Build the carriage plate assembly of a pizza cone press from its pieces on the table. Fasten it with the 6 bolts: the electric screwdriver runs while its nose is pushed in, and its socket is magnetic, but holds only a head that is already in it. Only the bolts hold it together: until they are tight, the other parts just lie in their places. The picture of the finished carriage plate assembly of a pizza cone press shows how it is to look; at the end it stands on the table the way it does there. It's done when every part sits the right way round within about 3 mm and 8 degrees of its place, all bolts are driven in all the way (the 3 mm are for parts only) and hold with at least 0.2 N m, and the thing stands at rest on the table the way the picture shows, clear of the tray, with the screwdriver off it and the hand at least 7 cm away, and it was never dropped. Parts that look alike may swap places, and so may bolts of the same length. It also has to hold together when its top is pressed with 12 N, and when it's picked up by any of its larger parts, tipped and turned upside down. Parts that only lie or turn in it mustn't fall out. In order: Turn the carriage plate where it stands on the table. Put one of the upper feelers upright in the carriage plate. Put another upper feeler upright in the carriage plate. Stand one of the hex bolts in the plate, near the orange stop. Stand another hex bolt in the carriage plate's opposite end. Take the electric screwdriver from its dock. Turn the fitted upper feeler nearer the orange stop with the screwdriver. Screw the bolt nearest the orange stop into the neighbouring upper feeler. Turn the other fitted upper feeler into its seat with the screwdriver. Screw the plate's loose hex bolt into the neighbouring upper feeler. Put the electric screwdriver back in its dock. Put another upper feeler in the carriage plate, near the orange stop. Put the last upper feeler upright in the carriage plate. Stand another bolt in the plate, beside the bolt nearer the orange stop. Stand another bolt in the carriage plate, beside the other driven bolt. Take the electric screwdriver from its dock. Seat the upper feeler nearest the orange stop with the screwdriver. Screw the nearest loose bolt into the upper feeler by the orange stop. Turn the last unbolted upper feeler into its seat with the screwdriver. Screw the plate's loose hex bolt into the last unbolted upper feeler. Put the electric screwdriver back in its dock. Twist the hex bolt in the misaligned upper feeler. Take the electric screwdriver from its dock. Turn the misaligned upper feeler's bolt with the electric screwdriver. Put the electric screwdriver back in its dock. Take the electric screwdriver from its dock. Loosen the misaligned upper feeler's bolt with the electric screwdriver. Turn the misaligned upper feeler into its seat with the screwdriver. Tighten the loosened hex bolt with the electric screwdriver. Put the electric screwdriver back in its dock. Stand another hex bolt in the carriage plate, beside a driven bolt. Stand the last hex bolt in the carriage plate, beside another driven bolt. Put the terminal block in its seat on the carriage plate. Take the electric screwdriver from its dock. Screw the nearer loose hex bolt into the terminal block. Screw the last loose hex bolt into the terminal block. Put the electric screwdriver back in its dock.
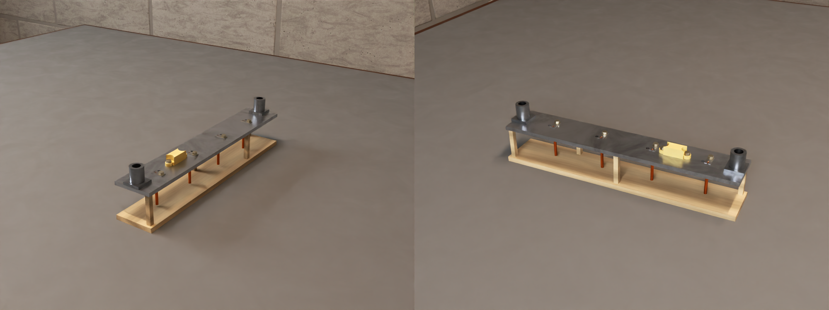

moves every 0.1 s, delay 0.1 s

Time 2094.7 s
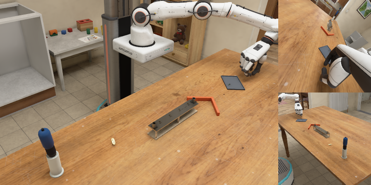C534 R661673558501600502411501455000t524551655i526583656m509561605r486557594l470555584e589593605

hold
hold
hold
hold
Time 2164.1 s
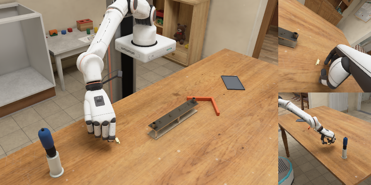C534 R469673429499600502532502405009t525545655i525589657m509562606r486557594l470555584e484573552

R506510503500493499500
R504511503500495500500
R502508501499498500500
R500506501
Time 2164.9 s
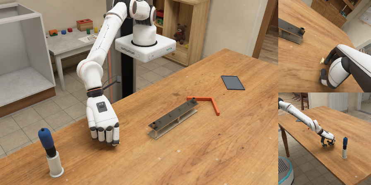C534 R471680430499600502540502408009t525545655i525589657m509562606r486557594l470555584e483577551

R500499502
Ri500499499
hold
hold
R500499500
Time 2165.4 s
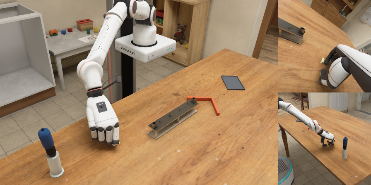C534 R471681430499600501540501408009t525545655i525588656m509562606r486557594l470555584e483577551

R501500499501499500500
R501501499
R501501500500500500500
R500501501i500501501
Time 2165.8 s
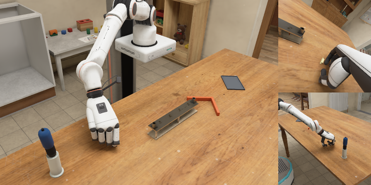C534 R472681429499600502541502409008t525545655i525588656m509562606r486557594l470555584e483579550

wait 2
Rt499499499
Ri499502501
Ri499502502
R501501502
R502500502t500500501
R503500503i499503502
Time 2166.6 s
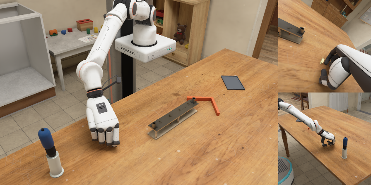C534 R472681429500600502541502409009t524544654i525588656m509562606r486557594l470555584e483579550

R505500503
R505499503
R505499503
R505498503
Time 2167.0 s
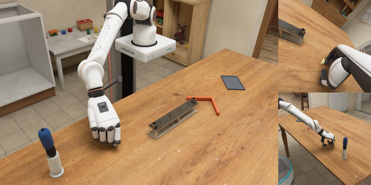C534 R473680430500600502541502409010t524544655i525589657m509562606r486557594l470555584e484577550

R505497503
R504496503
R504496503i500499499
R504495503i500498499
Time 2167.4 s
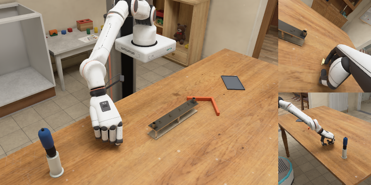C534 R475680431500600502541502409011t524544655i524590658m509562606r486557594l470555584e485575551

R503494504
R501492503i500499499
R500492501
R500493500
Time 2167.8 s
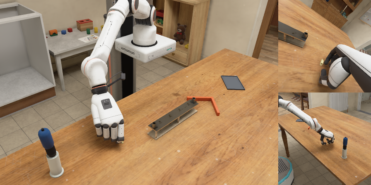C534 R476678432499600502541502409010t524544655i525589657m509562606r486557594l470555584e485573552

R500495501
R500496501
hold
hold
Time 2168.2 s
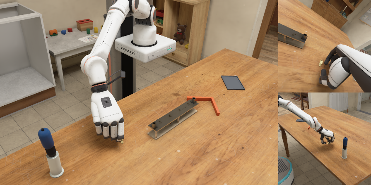C534 R476676432499600502541502409010t524544655i525589656m509562606r486557594l470555584e485572552

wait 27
R500497501
R500494502
R501491502501502500500
R501490501503506500500
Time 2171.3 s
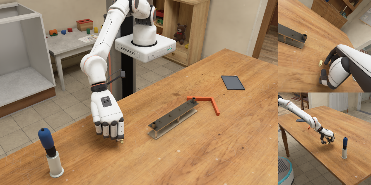C534 R476675432499600502541502409010t524544655i525589656m509562606r486557594l470555584e485571552

R501493501506509499500
R500496502507512499500
R500498502507513499500
R501498501507513499500
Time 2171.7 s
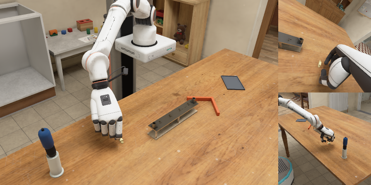C534 R476672433502599510528509404010t524544655i525589656m509562606r486557594l470555584e487571552

R502498501507514500500
R501498502506515501500
R501497502505515501500
R500498503505515501500
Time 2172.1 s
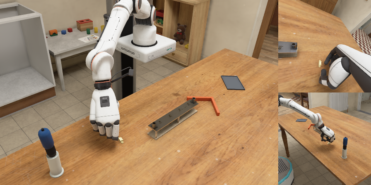C534 R476673433506598519510518402010t524544655i525589656m509562606r486557594l470555584e489572551

R501499503505515502500
R502498502505515502500
R502498502504515503500
R501499502503516503500
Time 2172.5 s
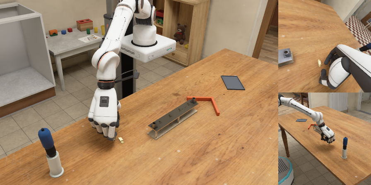C534 R476672435511596525483526405010t524544655i525589656m509562606r486557594l470555584e492572551

R501498502502516504500
R501498503501516504500
R502498504501516504500
R502498504501515504500
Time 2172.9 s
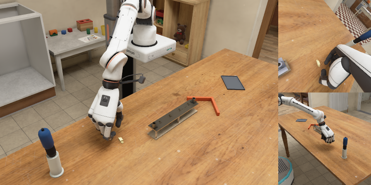C534 R476672435513596525458528414010t524544655i525589656m509562606r486557594l470555584e495570550

R502497503500515505500
R502497503499515506500
R503498503498515506500
R502499503498515505500
